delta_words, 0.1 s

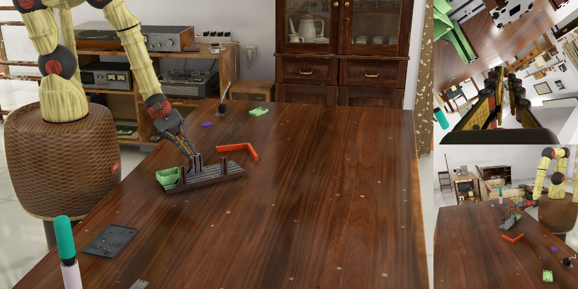R -118 667 1529, 45 32 -84, 84 -46 28, 6. Base. Camera 809, -2 39 92, 100 4 0

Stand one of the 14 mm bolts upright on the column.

R left 17 down 3 away 26 tipnear 15 ccw 4 tipleft 10 close 1 B500500500
